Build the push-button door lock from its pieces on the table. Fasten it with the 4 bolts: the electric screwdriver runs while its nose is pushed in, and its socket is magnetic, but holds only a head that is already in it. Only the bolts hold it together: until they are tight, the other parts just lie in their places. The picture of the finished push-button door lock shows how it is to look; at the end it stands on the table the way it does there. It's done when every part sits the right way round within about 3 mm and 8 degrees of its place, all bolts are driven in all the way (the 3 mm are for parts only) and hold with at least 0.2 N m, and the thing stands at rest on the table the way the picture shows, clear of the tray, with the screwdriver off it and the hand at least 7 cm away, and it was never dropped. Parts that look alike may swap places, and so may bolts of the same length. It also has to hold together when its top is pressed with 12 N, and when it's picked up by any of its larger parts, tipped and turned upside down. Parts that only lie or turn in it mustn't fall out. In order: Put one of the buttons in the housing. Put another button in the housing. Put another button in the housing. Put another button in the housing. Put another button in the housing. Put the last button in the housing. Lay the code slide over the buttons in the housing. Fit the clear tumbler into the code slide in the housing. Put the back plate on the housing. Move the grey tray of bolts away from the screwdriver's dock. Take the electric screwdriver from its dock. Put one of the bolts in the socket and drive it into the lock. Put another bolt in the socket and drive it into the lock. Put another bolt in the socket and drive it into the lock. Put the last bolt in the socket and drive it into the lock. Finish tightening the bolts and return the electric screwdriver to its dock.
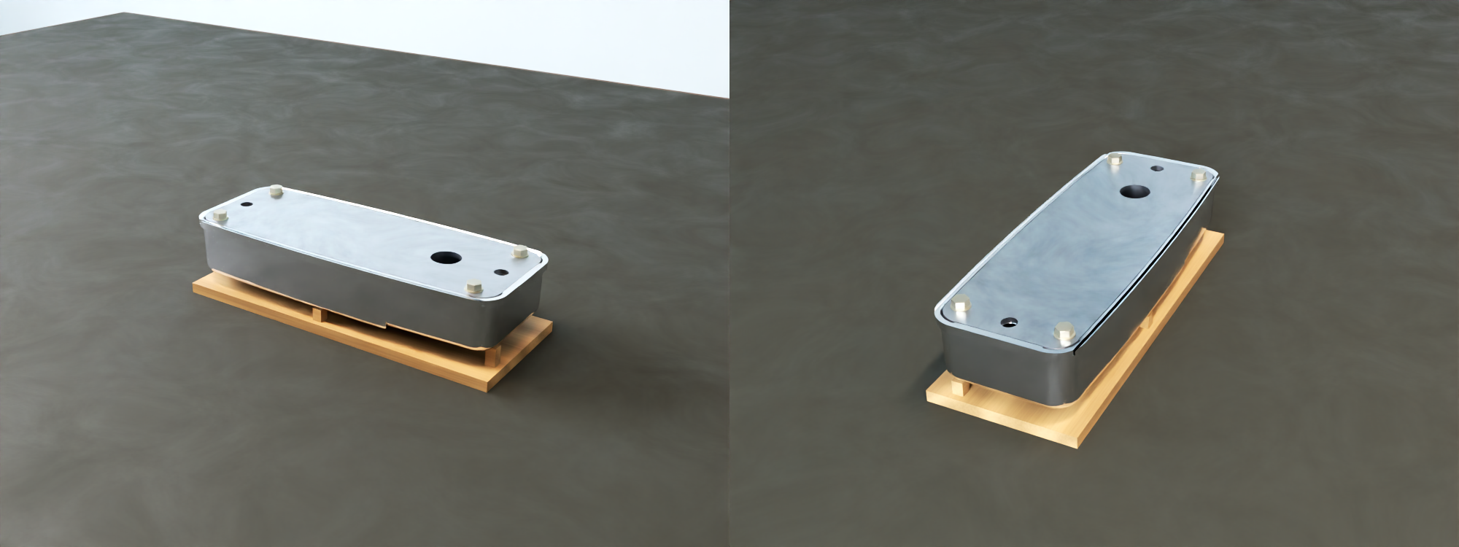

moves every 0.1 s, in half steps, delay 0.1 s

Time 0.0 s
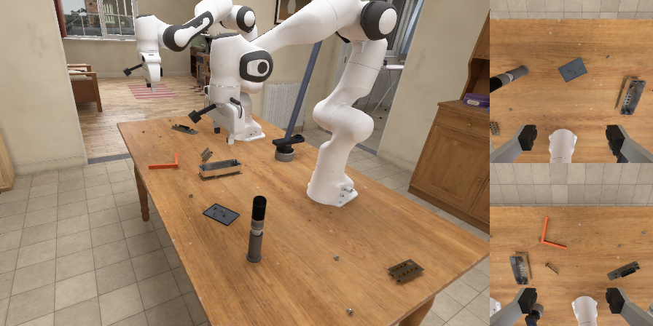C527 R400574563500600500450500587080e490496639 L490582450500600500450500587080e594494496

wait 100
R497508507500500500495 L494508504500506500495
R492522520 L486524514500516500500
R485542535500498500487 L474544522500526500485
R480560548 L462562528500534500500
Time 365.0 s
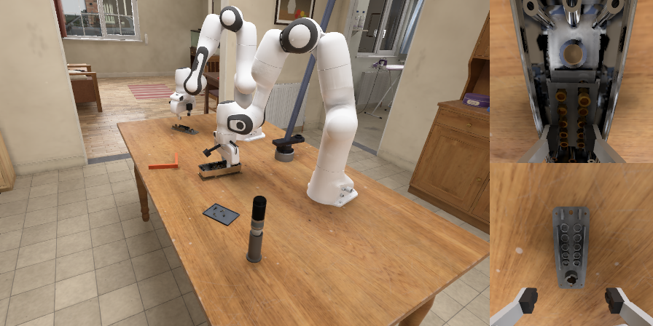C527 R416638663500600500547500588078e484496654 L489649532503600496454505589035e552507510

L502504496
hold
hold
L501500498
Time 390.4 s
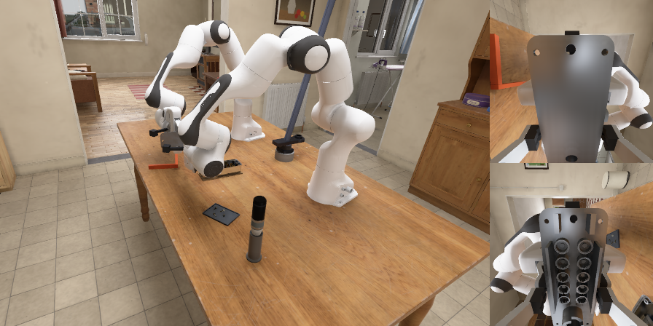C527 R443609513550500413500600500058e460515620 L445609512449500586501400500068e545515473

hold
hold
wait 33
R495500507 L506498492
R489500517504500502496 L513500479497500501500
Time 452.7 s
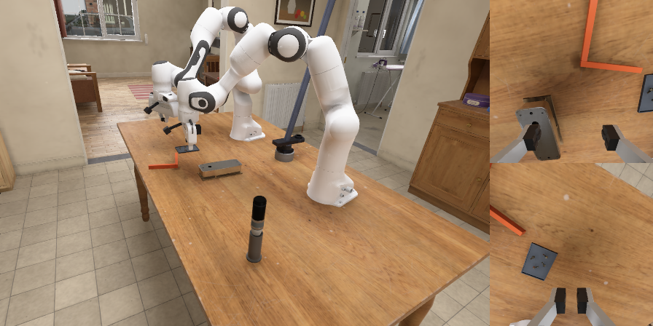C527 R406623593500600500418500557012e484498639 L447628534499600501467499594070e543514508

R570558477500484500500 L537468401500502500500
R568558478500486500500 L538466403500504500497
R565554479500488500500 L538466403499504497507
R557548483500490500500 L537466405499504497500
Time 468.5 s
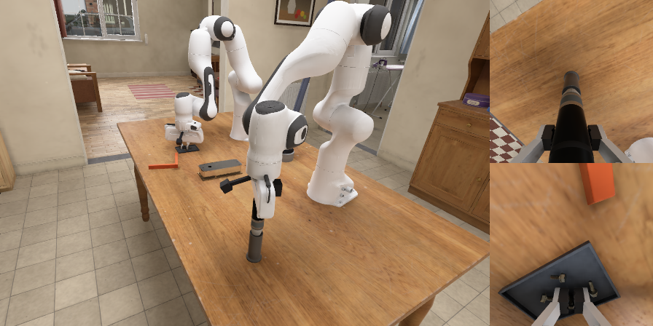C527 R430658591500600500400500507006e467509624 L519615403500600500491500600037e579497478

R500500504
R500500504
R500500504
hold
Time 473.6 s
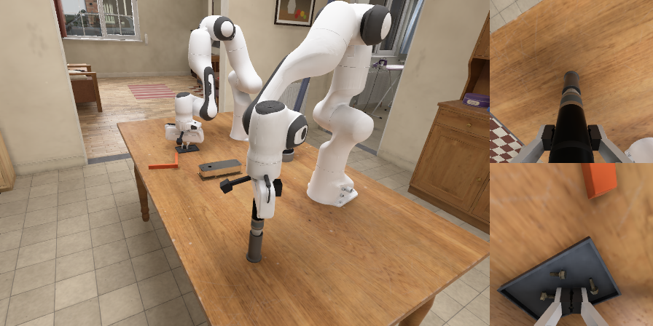C527 R430658592500600500400500507002e467509625 L519615403500600500491500600037e579497478

R497452492496508498500 L500458500
R497434486495512496500 L499446497
R501418477492520492500 L500440500
R508412471489528489500 L500438500
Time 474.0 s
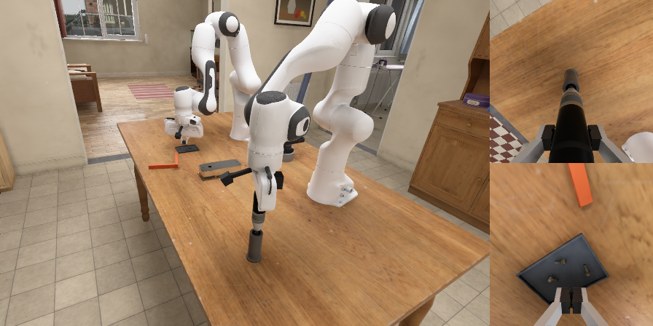C527 R430650591501600498401501511002e473503631 L519610404500600500491500600037e584496481

R517410464486538486500 L502438501
R526414459484544482500 L500438500
R537426453481550477500 L498438504500504500500
R544438451481554473500 L498442510500510500500
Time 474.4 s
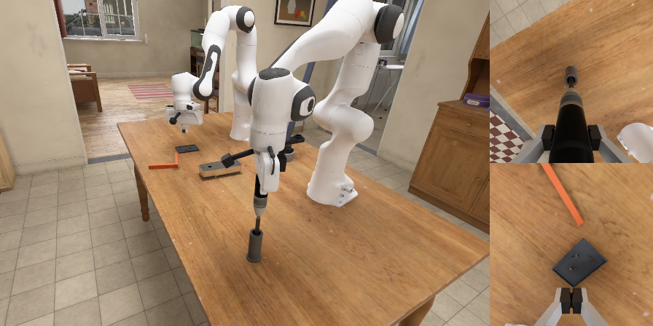C527 R433630583508599486408513538002e492496638 L519595404500600500491500600037e592494484

R546454452481556468500 L492446525500518500500
R544466451480556464500 L484452543500526500500
R542482452483556458500 L476460564498532499500
R538492451485556457500 L467466579500536500500
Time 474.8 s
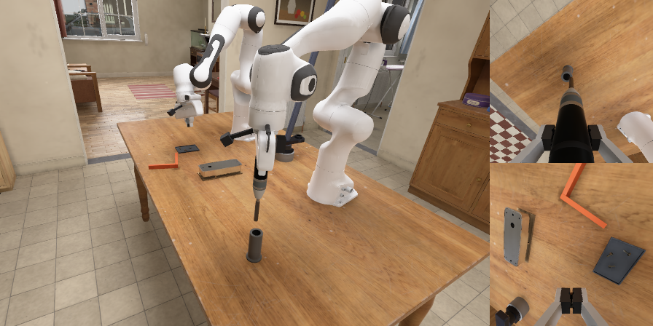C527 R441620575518593469432534565002e502494641 L518585407500600500501500600037e598494488

R537502453487554453500 L461474588500532500500
R534508454488552452500 L460478592500526500500
R531514457489548448500 L463480595501522498500
R530518458492546447500 L464482598502520501500
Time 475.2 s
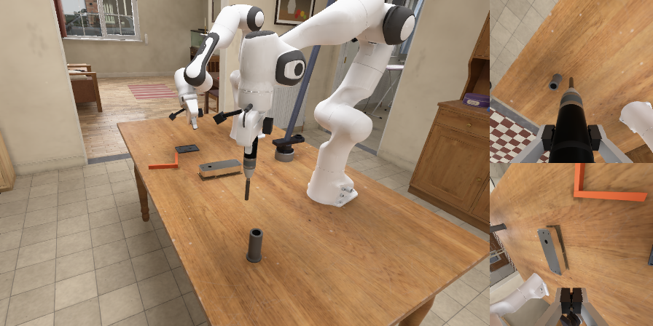C527 R449619565530582450477557579002e499495639 L511579424500600499525501597037e605494493

R528520460493544443500 L465488600502518501500
R528522464494542441500 L465492598502516501500
R525524467495538439500 L464492598500516500500
R524524469498536438500 L464490598500516500500
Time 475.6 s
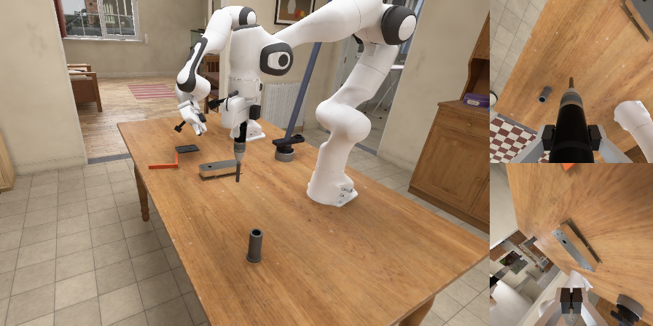C527 R456623555540562433534558574002e489497634 L502576448500600499540501592037e608495495

R521522470499532435500 L463492599502514501500
R521520470499528435500e427532483 L462492597502512501500
R518518473498524436500 L462494597500512500500
R516514476499520439500 L463494595500512500500
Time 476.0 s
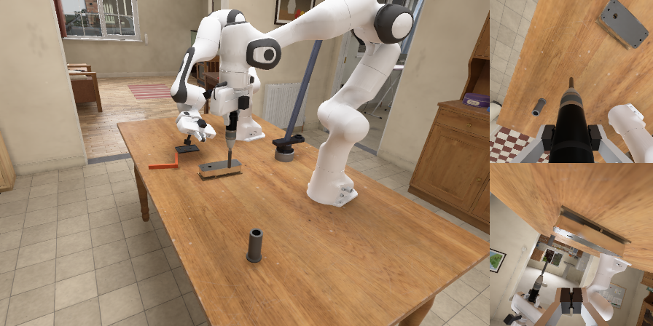C527 R461628548547541422573532561002e475503630 L494575469500600499549501587037e608494496

R510508482499514450500 L463494595502512501500
R507506488498510462500 L462496597503510499500
R503504493500506478500 L460496596500510500500
L462498597500510500500
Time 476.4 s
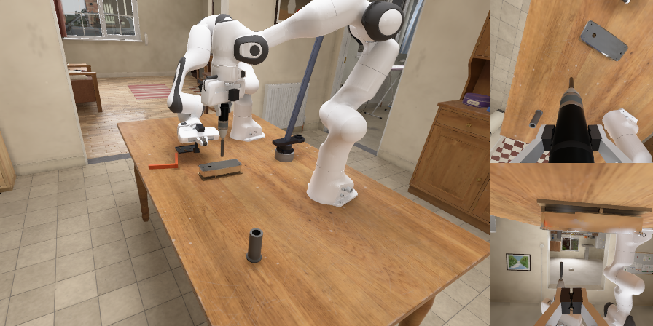C527 R463630544549523416586503551002e465509627 L486574490500600499557501582037e603494497

L462498597502510501500
L463502599502510501500
L464504598500510500500
L464504598500510500500
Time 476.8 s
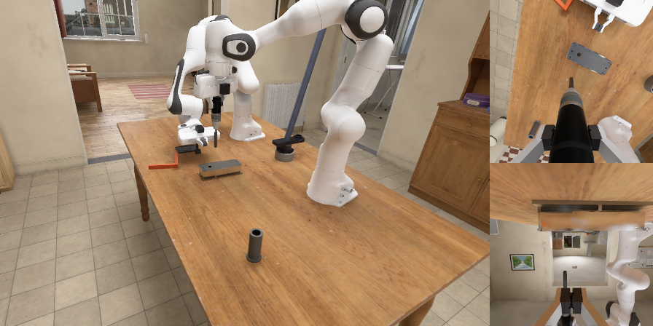C527 R464630544549522416586500550002e464510627 L478574510500600499562500578037e594494498

L462506597501510503500
L460510596501510503500
L465518585500510500500
L470522568500508500500
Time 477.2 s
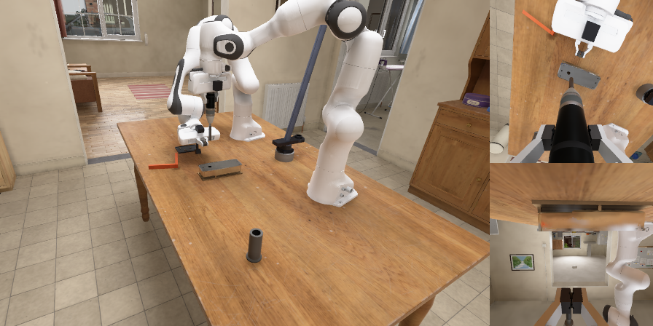C527 R464630544549522416586500550002e464509627 L470576531500600499568501573037e582495501

L478520547
L485516531502502501500
L492508514
hold
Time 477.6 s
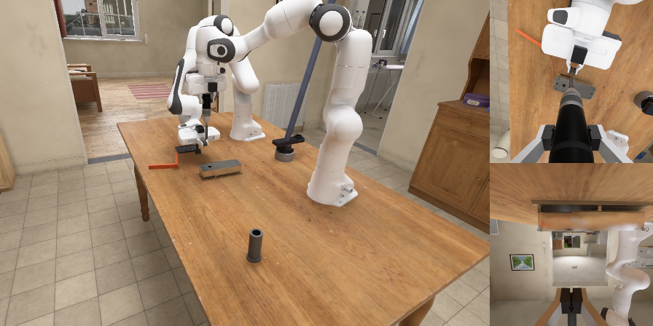C527 R464630544549522416586500550002e464510627 L465581543500600499571501571037e573497503

hold
hold
hold
L500498500
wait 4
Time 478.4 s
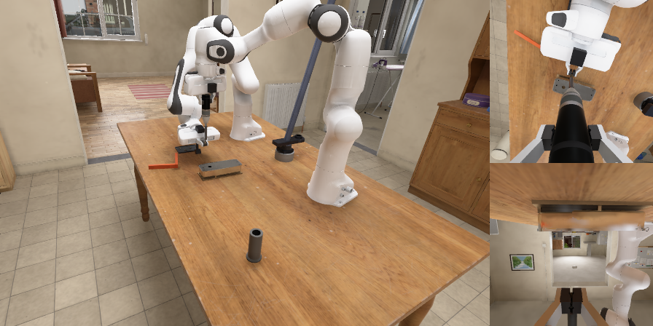C527 R464630544549522416586500550002e464510627 L464581543500600499571500571037e573497503

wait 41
R500500500496500498500
R501500498491500496500
R501500498490500494500
hold
R500500500
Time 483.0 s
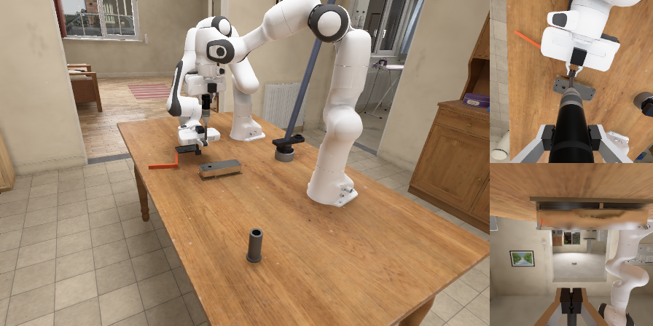C527 R464630543550516415586500551002e461511627 L464581543500600499571500571037e573497503

hold
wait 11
L497502501
L495508507
L495510507
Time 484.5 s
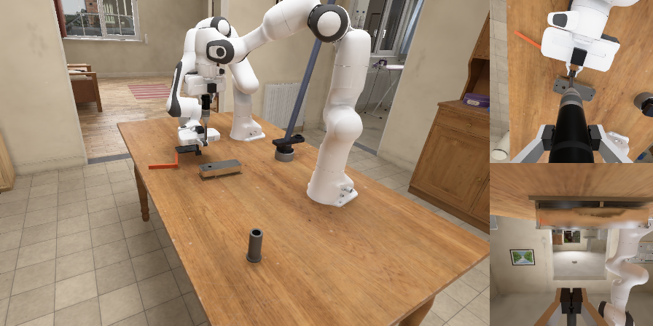C527 R464630543550515415586500550002e461512627 L464582543500600499571500571037e573497503

L497508503
L498506499
L500508500
L500508500
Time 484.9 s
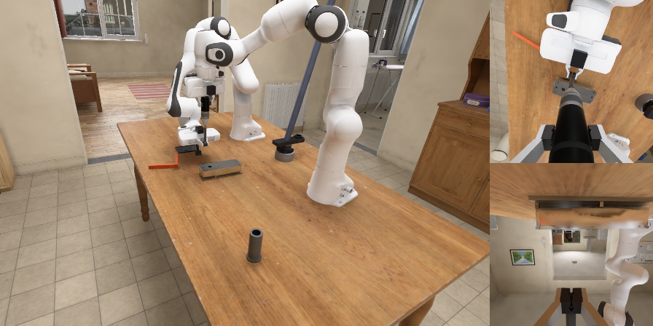C527 R464630543550515415586500550002e461512627 L463584544500600499571500571037e571498503

R500498500 L500508500
L500510500
L500512500
hold
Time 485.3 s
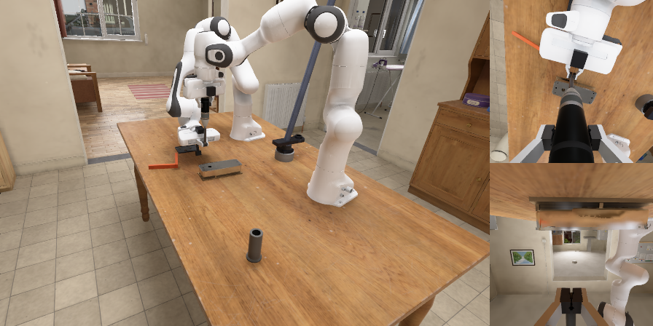C527 R464630543550516415586500550002e460512627 L463585544500600500571500571037e570498503

L503510499
R500496500498500499500
hold
L500502500
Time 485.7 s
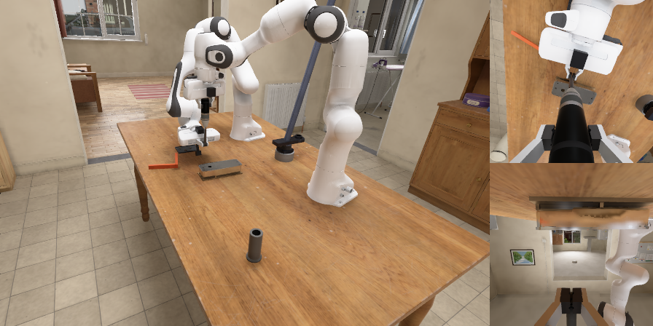C527 R464630543550515415586500550002e460512627 L463586544500600500571500571037e570498503

L500496500
hold
hold
L501500498
hold
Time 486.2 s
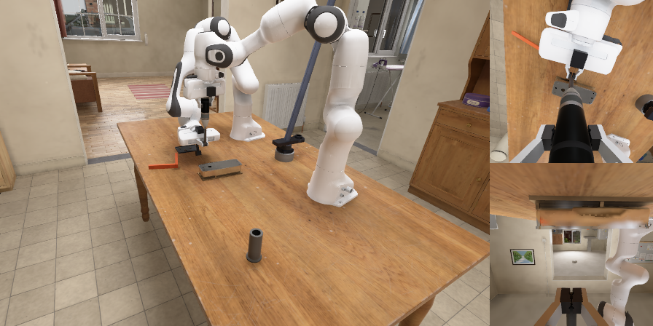C527 R464630543550515415586500550002e460512627 L463585544500600500571500571037e570498503

hold
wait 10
L500498500
R500500500500500500514
R500500500500500500507
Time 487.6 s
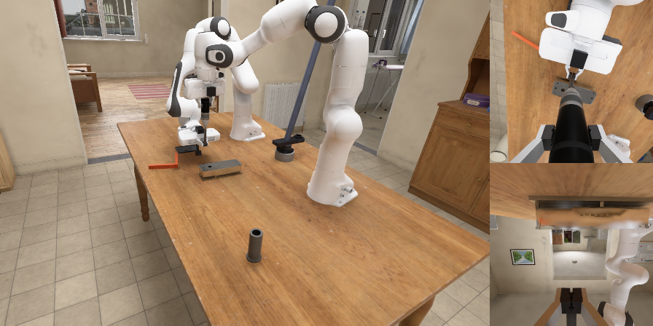C527 R464630543550515415586500550002e460512627 L464585544500600500571500571037e571498503

hold
hold
hold
hold
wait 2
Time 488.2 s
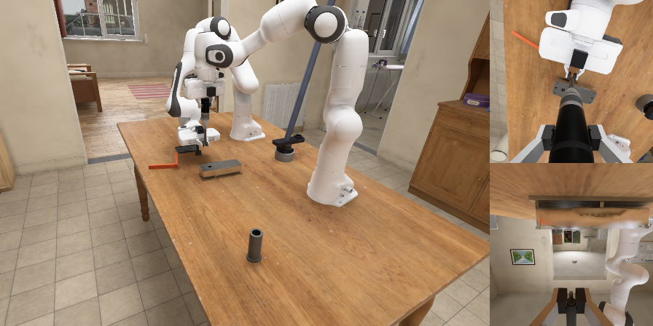C527 R464630543550515415586500550009e460512627 L464585544500600499571500571037e570498503

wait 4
L499494502
L501492503
L502488501
L500486500
L498484499
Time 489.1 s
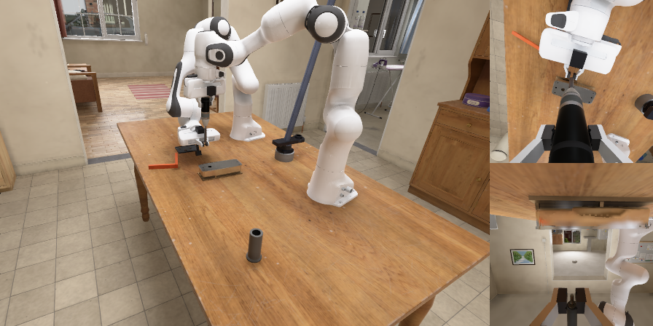C527 R464630543550515415586500550009e460512627 L464584544500600499571500571037e571498503

L500484500
L500488500
hold
hold
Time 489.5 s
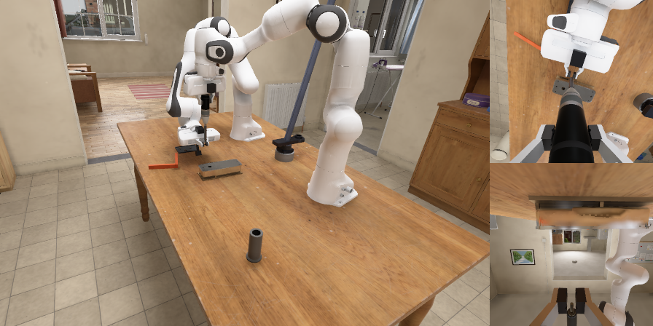C527 R464630543550515415586500550009e460512627 L464581544500600500571500571037e572497503

hold
hold
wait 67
R498502504 L503492499500502500500
R493506512501500503500 L512482496500504500500
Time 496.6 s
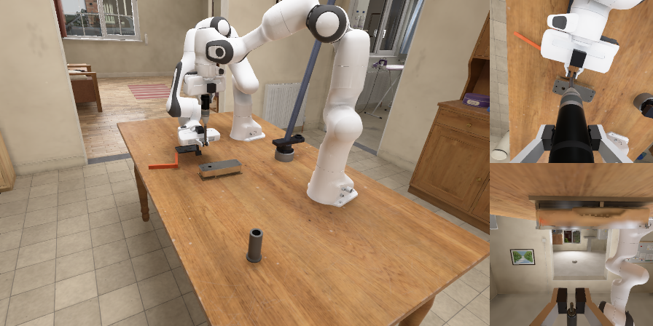C527 R464630543550515415586500550009e460512627 L464582544500600499571500571037e572498503

R484510524507500509500 L527476492500508500500
R476514536514498519500 L544476488500514500500
R473520545523494529500 L563486483500520500500
R470526552534492538500 L582502480500524500500
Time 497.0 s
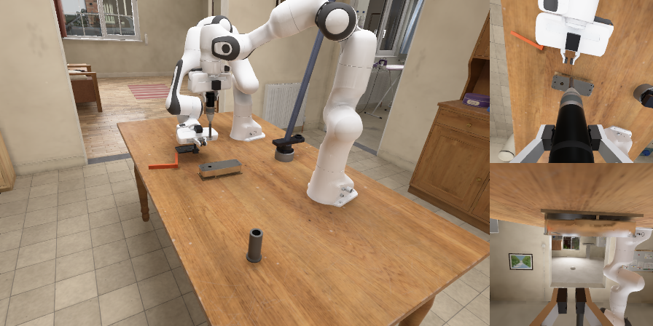C527 R460633549549526417586504551009e462510628 L471578542500600500577500564037e578496503

R466530560542490546505 L591520475500528500500
R462532564544488551500 L590532472500532500500
R456534568546484552500 L584540475498538499500
R451536571549482549497 L578546480498542499500
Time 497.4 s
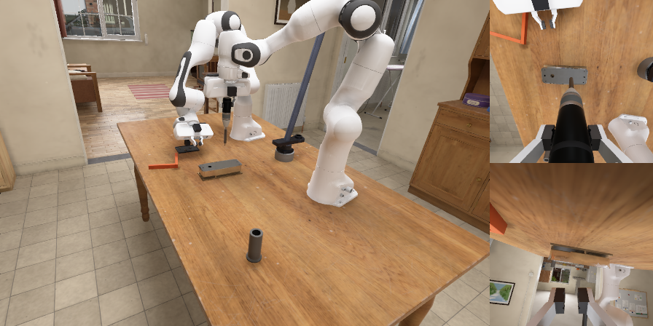C527 R452639563540563433578516561014e473504630 L489583537499600500589501545037e596494501

R450536572552482548500 L566550482498544499500
R450534574552480548500 L551552487501542498500
R451530575551478545500 L536546491501536498500
R458528574549478538500 L521536496499526497500
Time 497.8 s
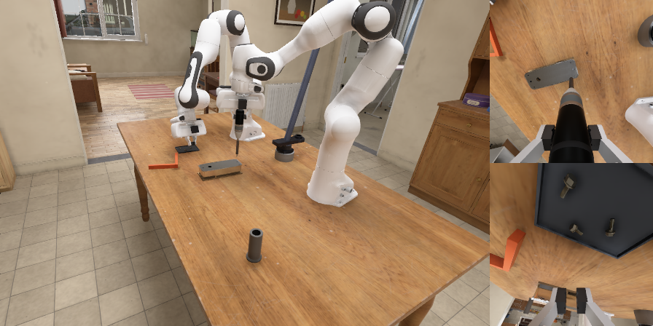C527 R442646579521592466562514577011e477502629 L502594534499600500599501514037e606494498

R466524566544480534500e510506470 L508522497500514500500
R474520556536484528500 L503510499500506500500
R484514539526488520500
R493508521513494510500
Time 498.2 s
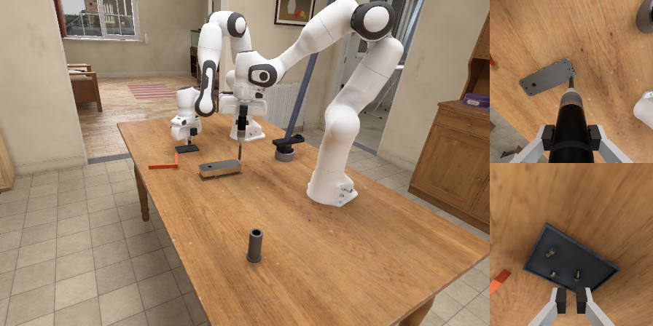C527 R435651592503600496549502587011e479503624 L504599533499600500600501505037e605494498

hold
R499502502501500503500
R500502500
hold
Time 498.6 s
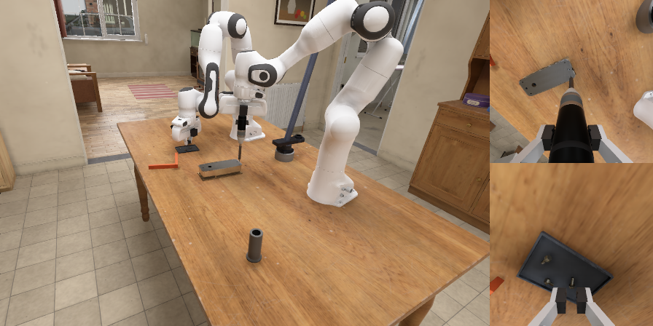C527 R434651593500600499547500588011e480504621 L504599533499600500600501505037e605494498

hold
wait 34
L500500500
L501508498
L501514498
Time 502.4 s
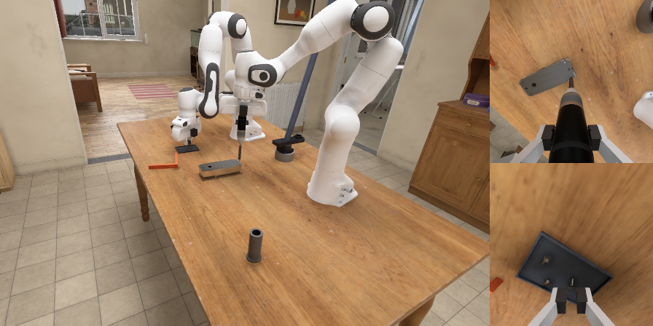C527 R434652593500600500547500588011e480504621 L504599533499600500600501505037e605494498

L501514498
L500510500
L500506500
L500506500
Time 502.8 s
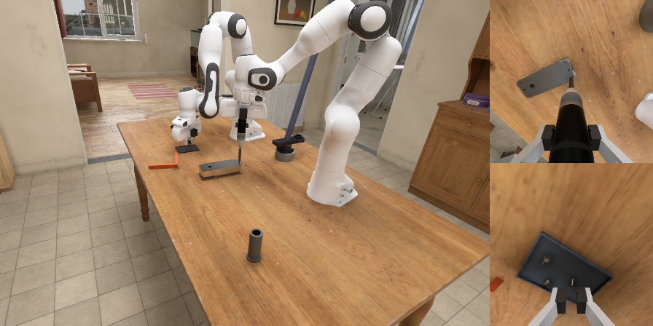C527 R434652593500600500547500588011e480504621 L504602533499600500600501505037e603494498

L500506500
L500504500
hold
L500498500
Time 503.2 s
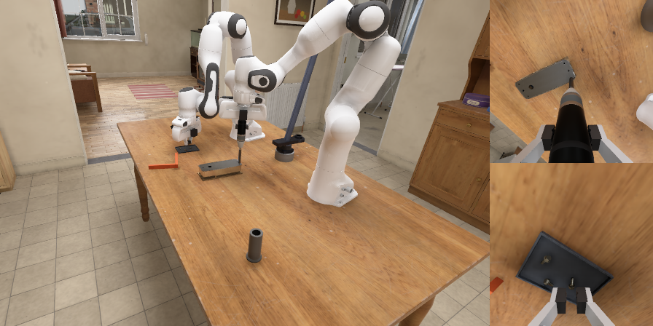C527 R434652593500600500547500588011e480504621 L504603533499600500600501505037e602494499

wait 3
L500500500
L500504500
L500504500
hold
L500500500
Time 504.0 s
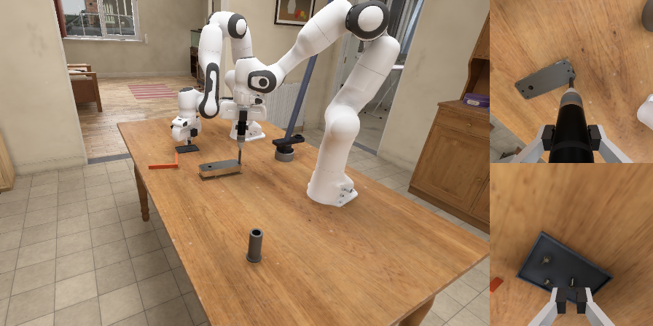C527 R434652593500600500547500588011e480504621 L504604533499600500600501505037e602494499

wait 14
L500506500
L500512500
L500512500
hold
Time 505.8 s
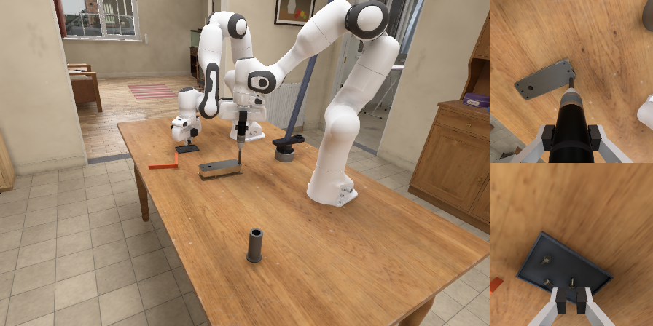C527 R434652593500600500547500588011e480504621 L504605533499600500600501505037e601494499

hold
L503508499
hold
L500508500
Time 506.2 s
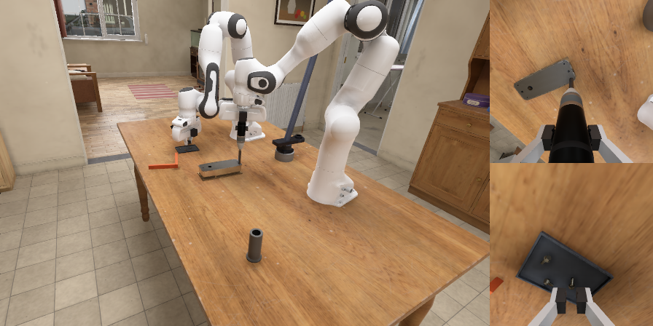C527 R434652593500600500547500588011e480504621 L504605533499600500600501505037e601494499

L500508500
hold
hold
hold
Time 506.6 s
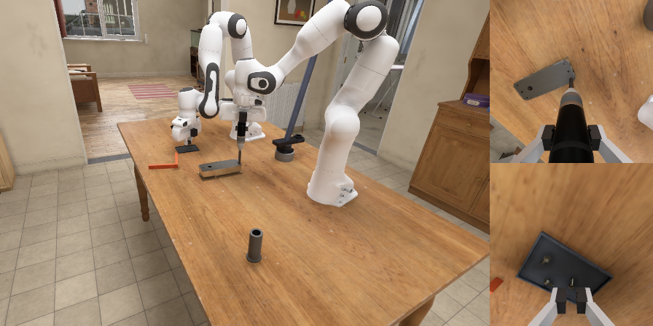C527 R434652593500600500547500588011e480504621 L504606533499600500600501505037e601494499

hold
L500508500
hold
hold
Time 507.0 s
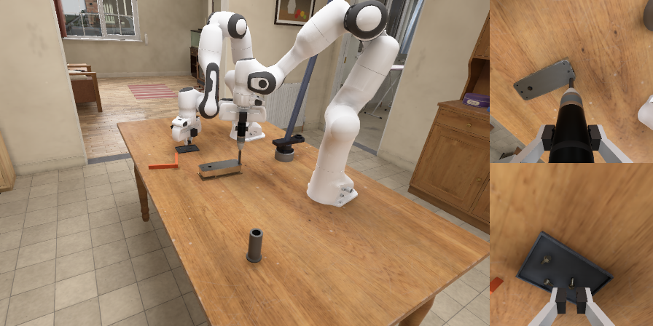C527 R434652593500600500547500588011e480504621 L504606533499600500600501505037e600494499

L503498499
L503490499
hold
L500498500
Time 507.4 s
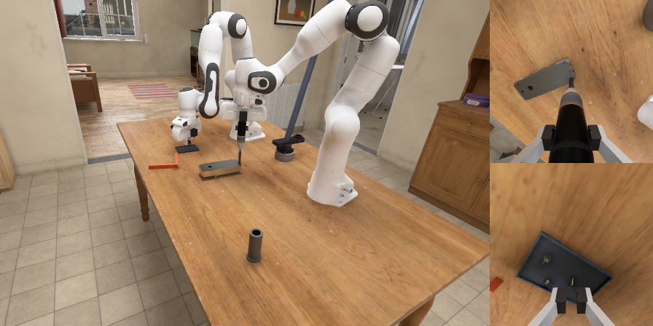C527 R434652593500600500547500588011e480504621 L505605533499600500600501505037e601494499

hold
L500498500
hold
hold
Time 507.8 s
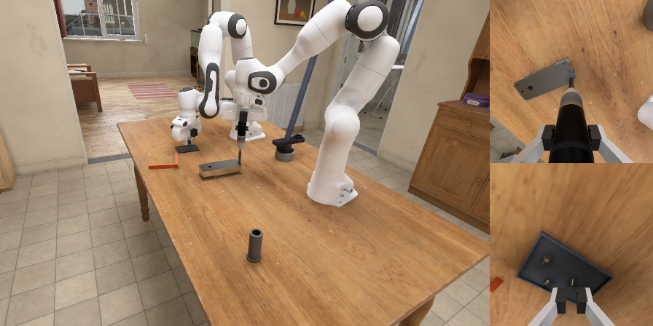C527 R434652593500600500547500588011e480504621 L505605533499600500600501505037e601494499

hold
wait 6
L500500500
L500504500
L500510500
